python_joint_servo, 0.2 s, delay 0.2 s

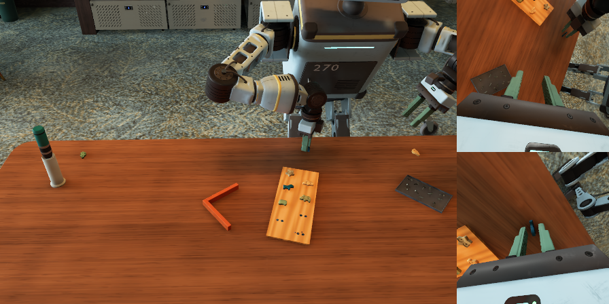R joints 111 40 -103 135 -109 82 36, 331 -140 23, 0 0 -100, -88 47 0, 24. L joints 118 54 -77 118 -72 74 -16, 447 141 215, 0 -50 -86, -98 -15 9, 40. Torso joints 365. Base. Camera 1445 -440 893, -78 1 -63, 2 100 0
right.servo_j([1.931, 0.699, -1.801, 2.358, -1.903, 1.429, 0.620])
right.gripper.move(0.024)
left.servo_j([2.056, 0.945, -1.336, 2.065, -1.265, 1.285, -0.282])
left.gripper.move(0.040)
torso.move(0.365)
base.move(0.000, 0.000, 0.000)

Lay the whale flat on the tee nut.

right.servo_j([1.930, 0.699, -1.803, 2.358, -1.906, 1.428, 0.612])
right.gripper.move(0.000)
